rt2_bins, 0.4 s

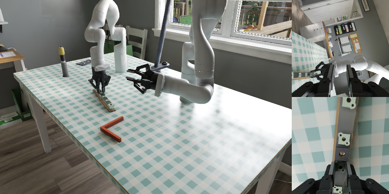R 417 -23 815, 0 0 -100, 99 -12 0, 19. L 442 316 1005, 42 -91 9, -24 -2 97, 23. Camera 981 1032 1339, -59 -68 -44, -76 65 -1

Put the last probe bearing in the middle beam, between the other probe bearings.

0 128 128 129 128 128 128 161 128 128 128 128 128 128 187
